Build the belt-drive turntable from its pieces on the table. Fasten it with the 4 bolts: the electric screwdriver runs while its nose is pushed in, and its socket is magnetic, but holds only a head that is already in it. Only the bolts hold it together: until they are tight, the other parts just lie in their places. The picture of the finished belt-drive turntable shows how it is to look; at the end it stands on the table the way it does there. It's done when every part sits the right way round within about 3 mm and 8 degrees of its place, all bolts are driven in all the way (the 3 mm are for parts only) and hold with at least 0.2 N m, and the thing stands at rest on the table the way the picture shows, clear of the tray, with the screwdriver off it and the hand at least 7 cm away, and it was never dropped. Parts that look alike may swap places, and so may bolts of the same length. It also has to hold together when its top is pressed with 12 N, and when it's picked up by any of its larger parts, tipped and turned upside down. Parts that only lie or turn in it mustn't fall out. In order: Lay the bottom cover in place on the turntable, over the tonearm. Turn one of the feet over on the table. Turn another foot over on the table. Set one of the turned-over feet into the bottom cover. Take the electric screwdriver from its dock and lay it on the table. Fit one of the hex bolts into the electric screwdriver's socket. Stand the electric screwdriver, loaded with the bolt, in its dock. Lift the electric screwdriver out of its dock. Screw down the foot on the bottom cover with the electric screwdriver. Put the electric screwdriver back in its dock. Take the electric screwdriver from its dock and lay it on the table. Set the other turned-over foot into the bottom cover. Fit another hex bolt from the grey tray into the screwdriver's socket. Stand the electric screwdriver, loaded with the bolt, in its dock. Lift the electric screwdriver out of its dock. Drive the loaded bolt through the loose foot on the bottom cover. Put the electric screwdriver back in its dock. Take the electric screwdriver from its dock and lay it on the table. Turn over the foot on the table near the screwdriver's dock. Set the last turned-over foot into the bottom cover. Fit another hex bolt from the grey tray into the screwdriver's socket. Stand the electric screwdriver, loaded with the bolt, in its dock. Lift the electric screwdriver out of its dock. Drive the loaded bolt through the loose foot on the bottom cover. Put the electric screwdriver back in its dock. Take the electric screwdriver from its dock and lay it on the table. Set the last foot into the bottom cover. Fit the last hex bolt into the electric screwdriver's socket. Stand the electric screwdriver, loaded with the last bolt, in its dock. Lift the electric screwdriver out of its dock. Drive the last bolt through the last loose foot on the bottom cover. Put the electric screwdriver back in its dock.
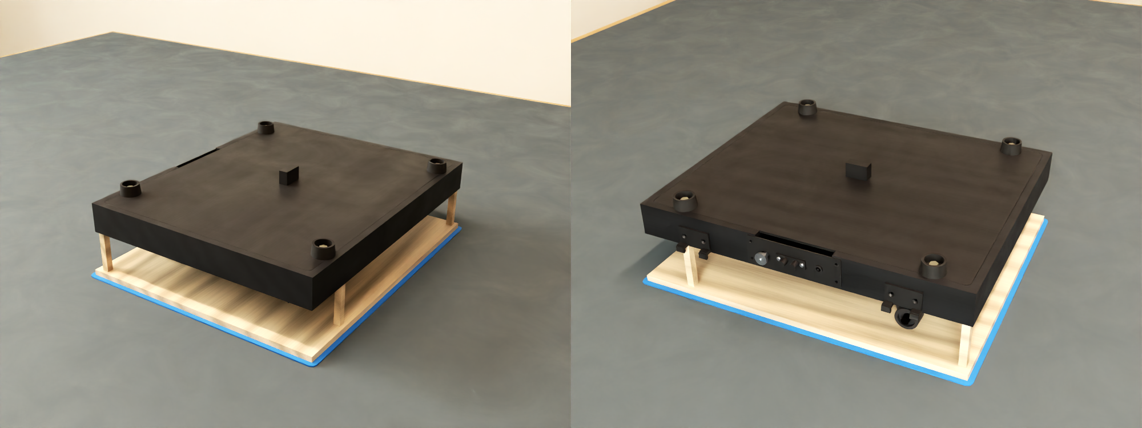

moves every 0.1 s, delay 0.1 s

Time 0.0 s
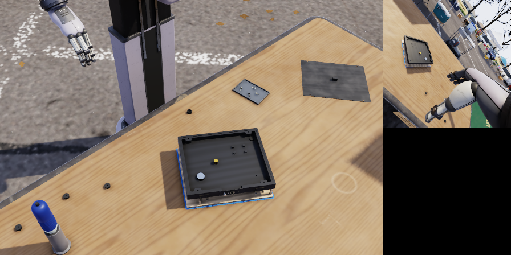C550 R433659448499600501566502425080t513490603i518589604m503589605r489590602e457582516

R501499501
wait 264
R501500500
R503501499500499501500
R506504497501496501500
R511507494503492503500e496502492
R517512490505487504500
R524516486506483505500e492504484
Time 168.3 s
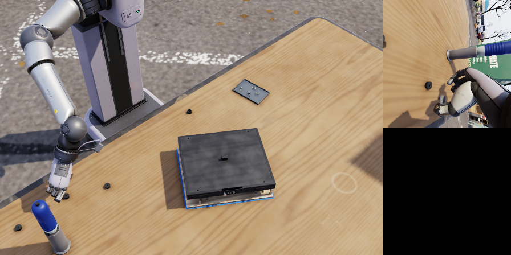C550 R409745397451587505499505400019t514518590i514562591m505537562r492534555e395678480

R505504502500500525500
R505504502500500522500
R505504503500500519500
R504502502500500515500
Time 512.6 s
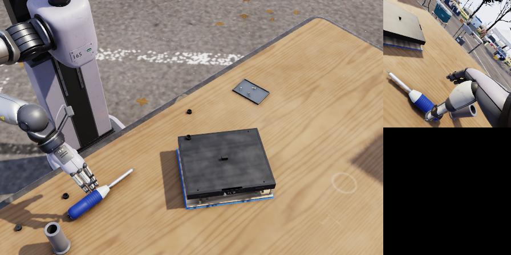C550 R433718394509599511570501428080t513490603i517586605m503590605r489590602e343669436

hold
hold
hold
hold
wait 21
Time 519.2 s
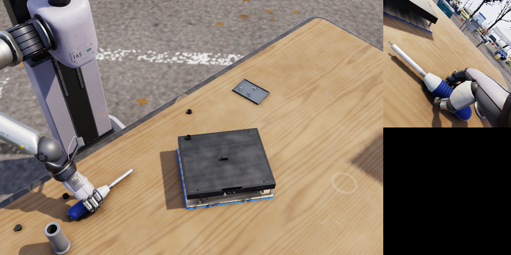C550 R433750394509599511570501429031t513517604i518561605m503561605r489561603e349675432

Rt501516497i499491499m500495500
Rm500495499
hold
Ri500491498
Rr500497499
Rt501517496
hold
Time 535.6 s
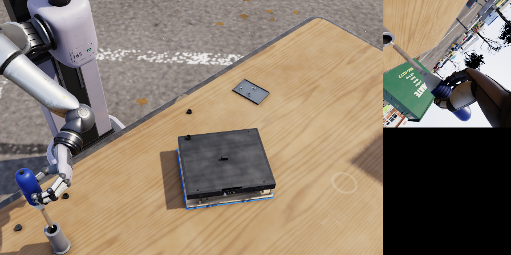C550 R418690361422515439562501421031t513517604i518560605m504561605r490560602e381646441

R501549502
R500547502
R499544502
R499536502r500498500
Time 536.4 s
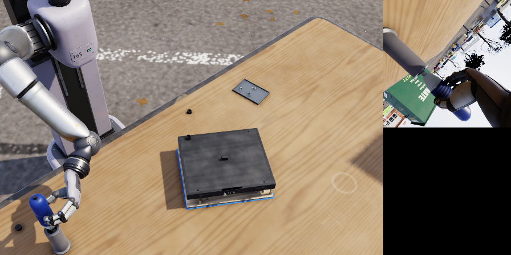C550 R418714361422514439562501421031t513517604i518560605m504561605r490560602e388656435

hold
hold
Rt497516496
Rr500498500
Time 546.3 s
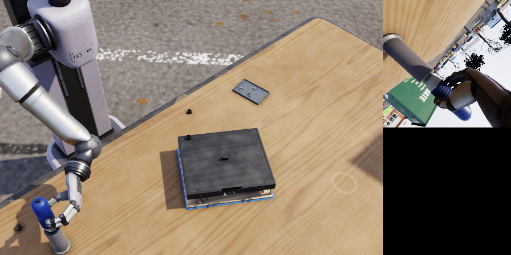C550 R418716361422514439562501421031t513517605i518561605m503561605r489561602e388658435

hold
hold
hold
hold
Rt499516496
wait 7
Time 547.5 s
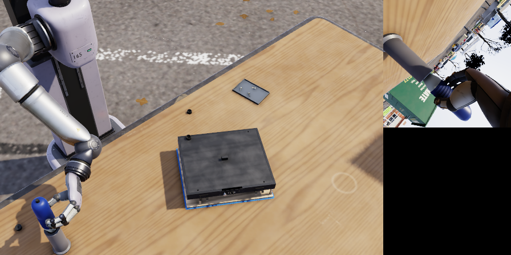C550 R418716361422514439562501421031t513517604i518561605m503561605r489561602e388658435

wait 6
Rm501495499
hold
hold
hold
hold
hold
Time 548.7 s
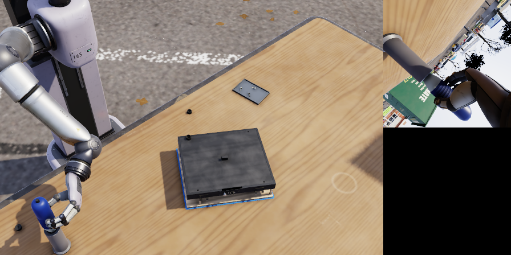C550 R418716361422514439562501421031t513517604i518561605m504561605r489561602e388658435

hold
hold
Rr501498500
hold
hold
Rr500497499
hold
hold
Rr500498500
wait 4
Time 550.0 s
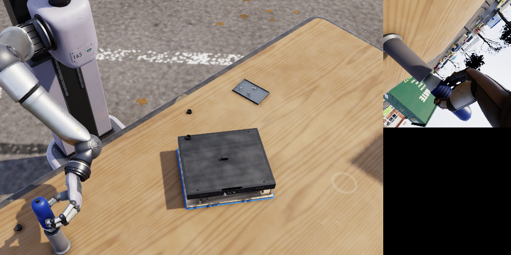C550 R418716361422514439562501421031t513517604i518560605m504561605r490561603e388658435

hold
hold
hold
hold
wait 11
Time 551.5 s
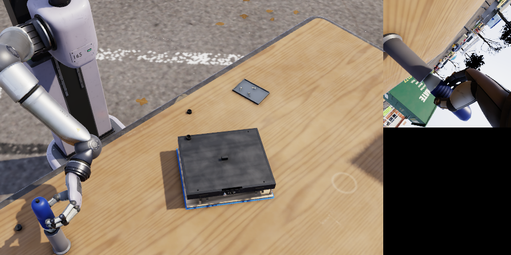C550 R418716361422514439562501421031t513517604i518560605m504561605r490561603e388658435

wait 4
Rt500516496
hold
hold
hold
Rm500495498
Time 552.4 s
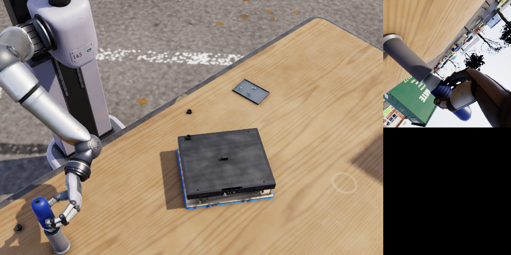C550 R418716361422514439562501421031t513517604i518560605m504560605r490561603e388658435

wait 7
Rm500496499
hold
hold
hold
hold
hold
Rt499512497i500493498m500497499e504498501
Rt500504500i500498500m500499500r500499500
Rt500499500i500501500m500501500r500501500
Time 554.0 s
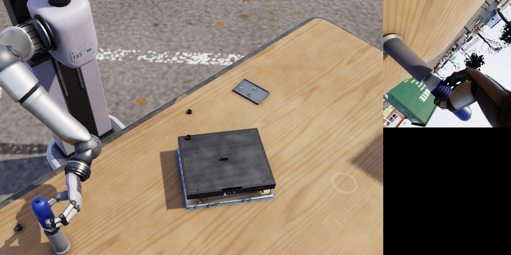C550 R418716361422514439562501422032t513516604i518561605m504561605r490560603e388658435

Rt500498500i500502500m500502500r500503500
R500499502t500497500i500503500m500504500r500504500
Rt500496500i500504500m500504500r500505500
Rt500489500i500511500m500511500r500512500
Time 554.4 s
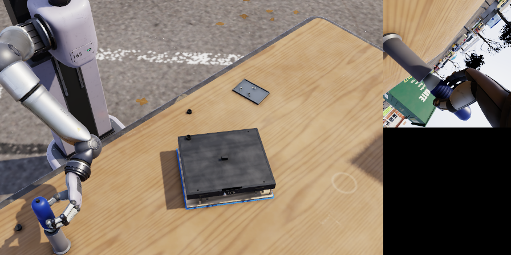C550 R418716362422514439562501421039t513513605i518564605m504565605r490565603e389657435

Rt500482500i500519500m500518500r500516500
Rt500479499i500522499m500522500r500522499
Rm500516500r500516499
hold
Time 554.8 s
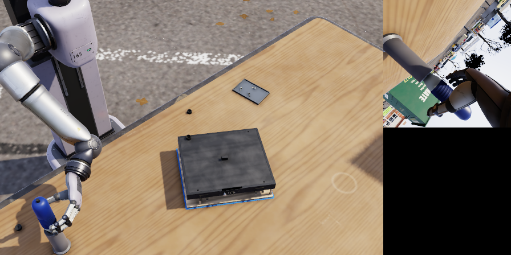C550 R418716362422514439562501422080t513491604i518588605m503587606r490587602e389657435

hold
hold
hold
hold
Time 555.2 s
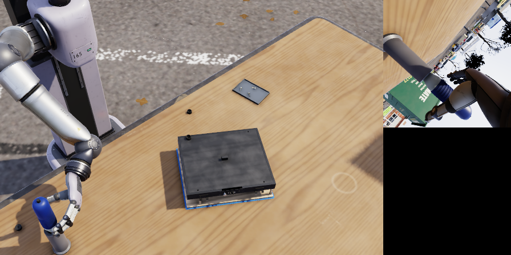C550 R418716362422514439562501422080t513490603i518589604m503589605r490590602e389657435

hold
hold
hold
hold
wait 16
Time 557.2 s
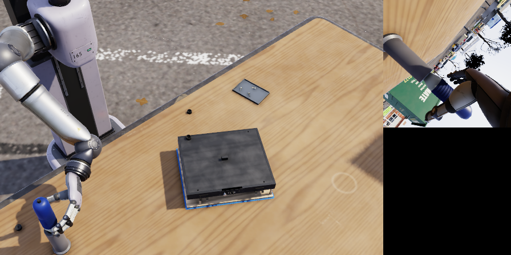C550 R418716362422514439562501422080t513489603i518589604m503589605r490590602e389657435

hold
hold
hold
hold
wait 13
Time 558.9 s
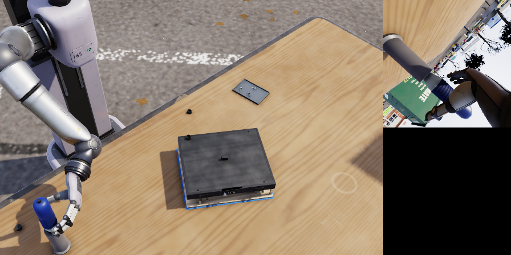C550 R418716362422514439562501422080t513489603i518589604m503589605r490590602e389657435

hold
hold
hold
hold
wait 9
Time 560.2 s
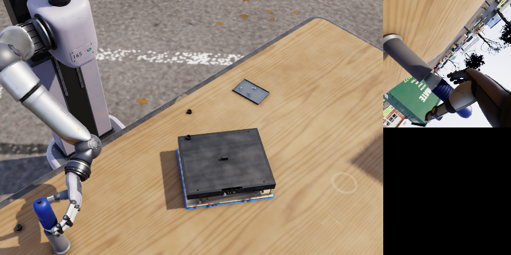C550 R418716362422514439562501422080t513489603i518589604m503589605r490590602e389657435

hold
hold
hold
hold
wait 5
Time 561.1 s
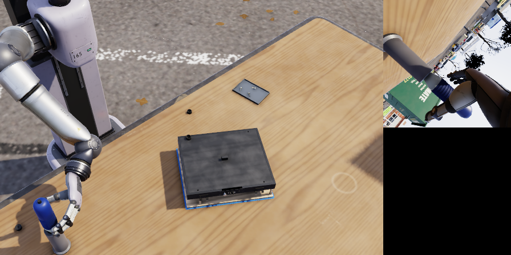C550 R418716362422514439562501422080t513489603i518589604m503589605r490590602e389657435

hold
hold
hold
hold
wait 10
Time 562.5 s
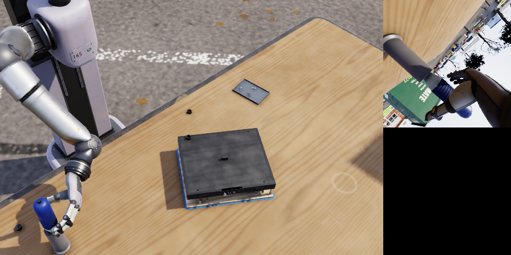C550 R418716362422514439562501422080t513489603i518589604m503589605r490590602e389657435

hold
hold
hold
hold
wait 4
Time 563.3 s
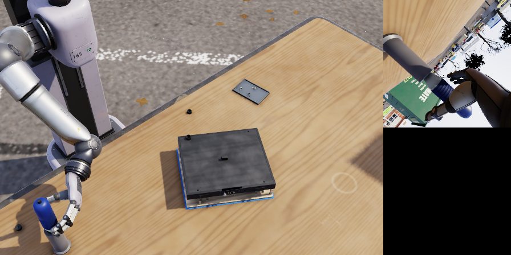C550 R418716362422514439562501422080t513489603i518589604m503589605r490590602e389657435

hold
hold
hold
hold
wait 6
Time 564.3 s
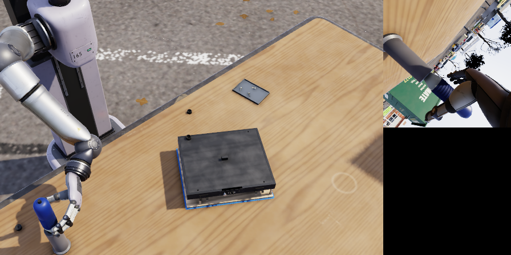C550 R418716362422514439562501422080t513489603i518589604m503589605r490590602e389657435

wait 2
R499500500502500501500
R497501498504499502500
R495503496507498503500
R492504494511497504500
R489506492515497505500
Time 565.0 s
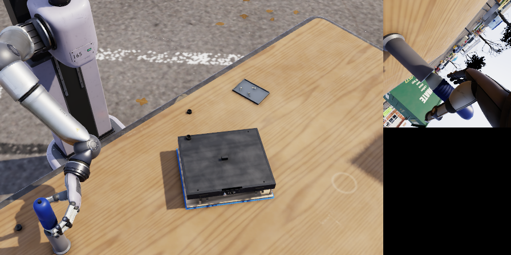C550 R417717361423515439563506422080t513489603i518589604m503589605r490590602e387657435

R487508490518496506500
R486509489519496506500
R487509489518495506500
R488508490516496506500
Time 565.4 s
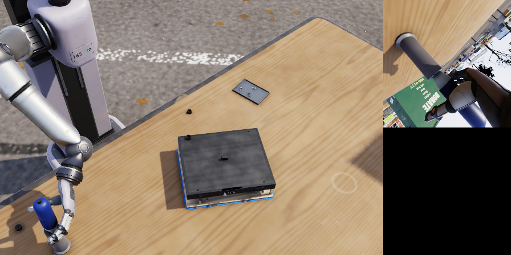C550 R413720357423522439564524427080t513489603i518589604m503589605r490590602e383656435

R490508492514497505500
R492506494511497504500
R493505496509498503500
R495504497507498502500
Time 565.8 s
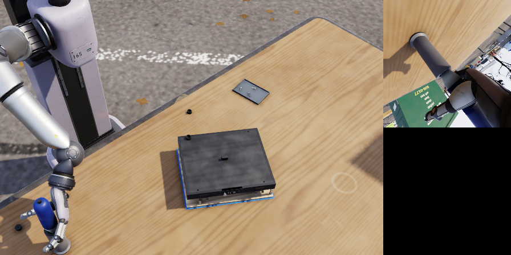C550 R410723355424526440565538434080t513489603i518589604m503589605r490590602e381657434

R495502497506499502500
R497502498
hold
hold
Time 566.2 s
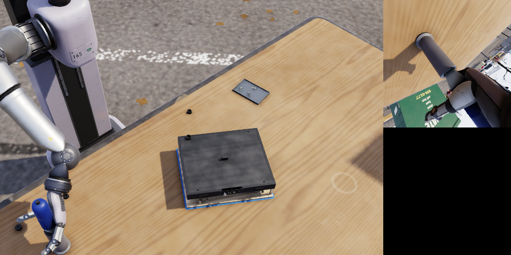C550 R409724353424528441565543437080t513489603i518589604m503589605r490590602e380657434

hold
hold
hold
hold
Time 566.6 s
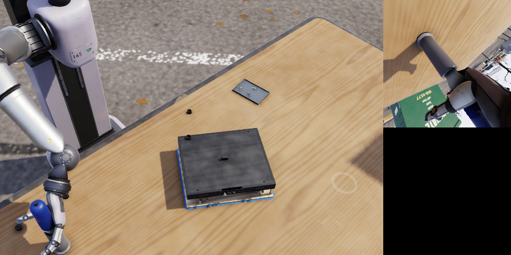C550 R409724353424528441565543438080t513489603i518589604m503589605r490590602e380657434

hold
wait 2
Rt500501500i500497501
Rt504512503i500476502m500490501r500496501
Rt510532502i499450486m501459488r500471499
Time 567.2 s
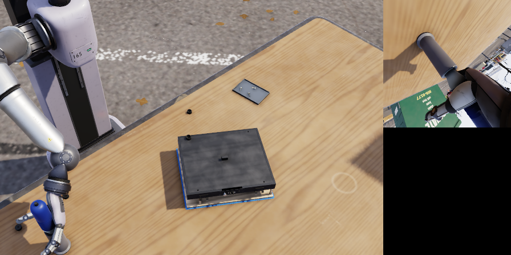C550 R409724353424528441565543438079t514492604i518581606m503587606r490589602e380657434

Rt512548493i499449460m501447467r501444476
Rt511551482i500474449m501460450r502449453
Rt507535481i501497466r501474451
Rt503517488i500503481m500497483r501495473
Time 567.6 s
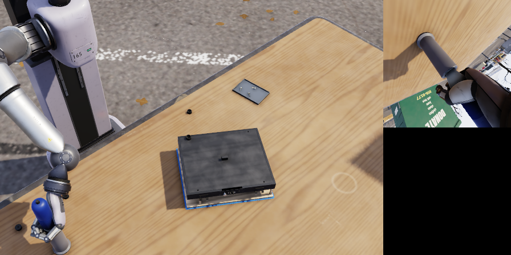C550 R409724353424528441565543438000t528544594i517533570m504534570r491530565e380657434

Rt500511491m500499486r501500487
Rt499509492i500503482m500500485r501501485
Rt499510493i500504481m500500483r501502484
Rt500509494i500504480m500501482r500502483
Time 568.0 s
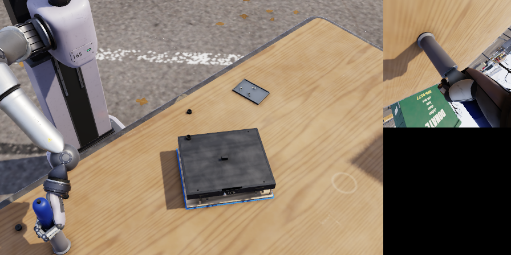C550 R409724353424528441565544438000t529548588i517533569m504534569r492530564e380657434

Rt500509494i500505479m500501481r500503482
R501498501i500505478m500502480r500504481
R501492501t499509494m500503479r500505480e495499500
R501484501t499510494i500505478m500504478r500506479
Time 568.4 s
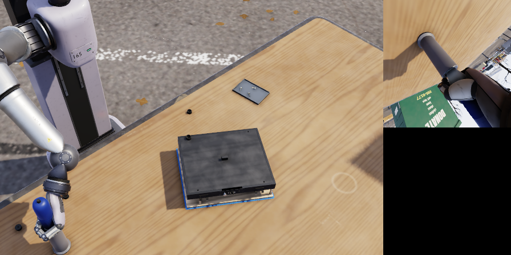C550 R409724353424528441565544438000t529550587i517533569m504533568r492529564e380657434

R500471501t499511494m501503477
R500459502i500507476r500506478
R499447502t499511494m501503476
R499440502t498512494i499505476r500505477e486480513
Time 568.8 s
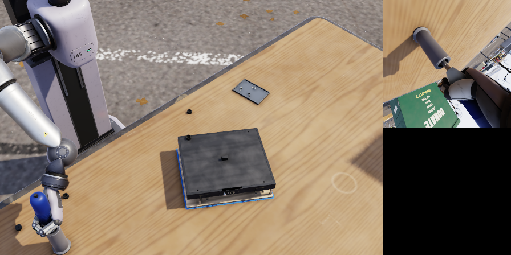C550 R409714353424528441565543438000t529550587i517532569m505533568r492529563e377653436

R499440501m500503475
R500444501t498513493r501506476
R501455502i499505475m500503474r501506475
R502465502
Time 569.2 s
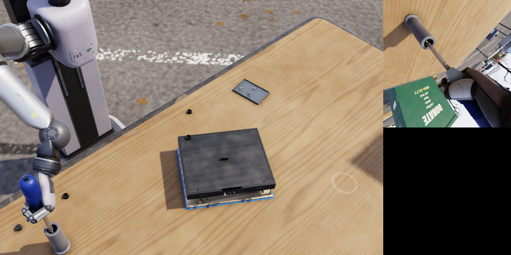C550 R409698353424528441565543438000t529550588i517532568m504532567r492528563e374648439

R501478502i499505474
Rm501506475
R500494501m501505473
hold
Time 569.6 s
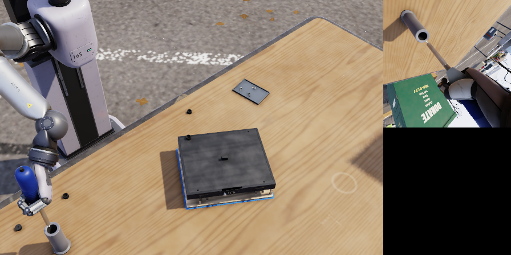C550 R409693353424528441565543437000t530550588i517532568m505532567r492528563e374646441

Rt498513491m501504474
Rm501504475
Rm500504474
R500498502501500499500
Rm500504475
Rt498512493
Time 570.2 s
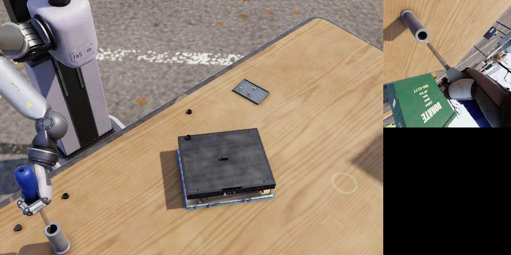C550 R409693353424528441565544438000t530551587i517532568m504531567r492528563e374646441

Rm501504474
hold
Rt497512493m501504475
hold
Rm500504474r500507476
Rr500507475
Rt498512493m500504475r500507476
Rr500507475
Rm501504475r500507476
Ri498506475m501504474r500507475
Rr500507476
Rt498512493m501504475r500507475
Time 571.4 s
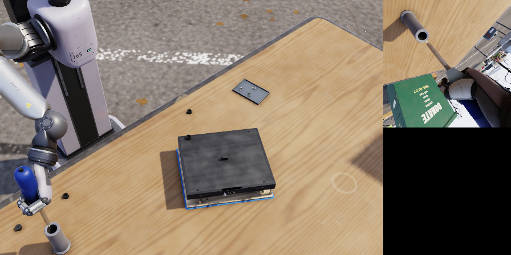C550 R409693353424529441565544438000t529550588i516532568m505531567r492528563e374646441

Rr500507476
Rm501504474r500507475
Rr500507476
Rm501504475r500507475
Ri499505474r501507476
Rt497511494r501507475
Rm500504474r501507476
Rr500507475
Rm500504475r500507476
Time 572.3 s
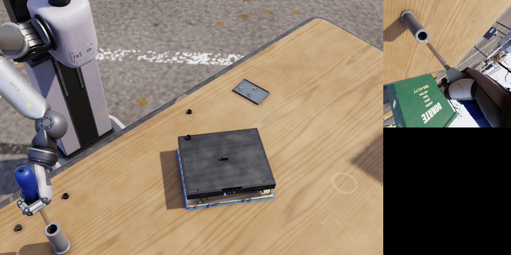C550 R409693353424529441565544438000t529550589i517531568m504531567r492527563e374646441

Rm501504474r500507475
Rm501504475r500507476
Rr501507475
Rr501507476
Rt498512493i500506474r501507475
Rr500507476
Rr500507475
Rr500507476
Rr500507475
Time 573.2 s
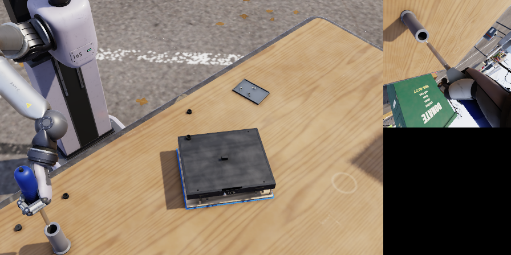C550 R409693353424529441565544438000t530549589i517531568m505531567r492527563e374646441

Rt498511494r501507476
Rr501507475
Rr501507476
Rr500507475
Rr500507476
Rt497512493r500507475
Ri499506475r500507476
Rr500507475
Rr500507476
Rr501507475
Rr501507476
Rr501507475
Rr500507476
Rr500507475
Rr500507476
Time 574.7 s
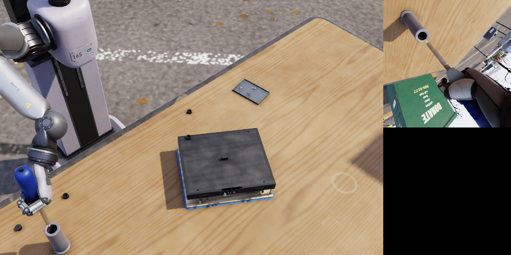C550 R409693353424529441565544438000t530550589i517531568m505531567r492527563e374646441

Rr500507475
Rr500507476
Rt498511493r500507475
Rr501507476
Rr501507475
Rr501507476
Rr500507475
Rt498511494r500507476
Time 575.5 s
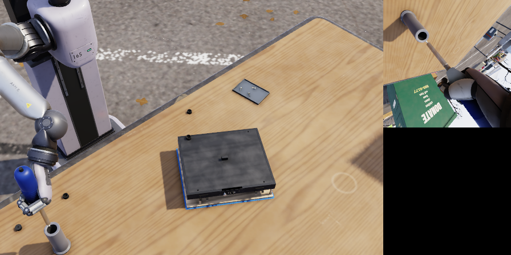C550 R409693353424529441565544438000t530550588i517531568m505531567r492527563e374646441

Rr500507475
Rr500507476
Rr500507475
Rr501507476
Rt499511494r501507475
Rr501507476
Rr500507475
Rm500504475r500507476
Rr500507475
Rr500507476
Rr500507475
Rr500507476
Rr501507475
Ri499507474r501507476
Ri499508476r501507475
Ri499507474r500507476
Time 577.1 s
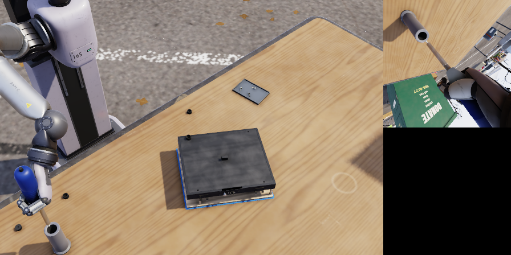C550 R409693353424529441565544438000t531549589i517531568m504531567r492527562e374646441

Ri499508476r500507475
Ri499507474r500507476
Ri499508476r500507475
Ri499507474r501507476
Rt498512493i499508476m501504475r501507475
Ri499507474r501507476
Ri500508476r500507475
Ri499507474r500507476
Ri500507476r500507475
Ri499507474r500507476
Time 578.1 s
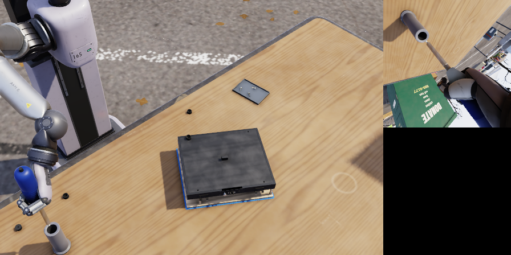C550 R409693353424529441565544438000t531550588i517531568m505531567r492527562e374646441

Ri500507476r501507475
Ri499507474r501507476
Ri500507476r501507475
Ri499507474r500507476
Rt497512493i499508476r500507475
Ri499507474r500507476
Ri500507476r500507475
Ri500507474r500507476
Ri500507476r501507475
Ri499507474r501507476
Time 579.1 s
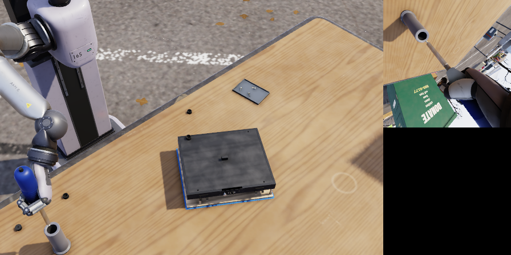C550 R409693353424529441565544438000t531550588i517531568m505531567r492527563e374646441

Ri499508476r501507475
Ri499507474r500507476
Ri500507476r500507475
Ri499507474r500507476
Ri500507476r500507475
Ri499507474r500507476
Ri500507476r501507475
Ri499507474r501507476
Ri500508476r501507475
Ri499507474r500507476
Ri500507476r500507475
Ri499507474r500507476
Ri499508476r501507475
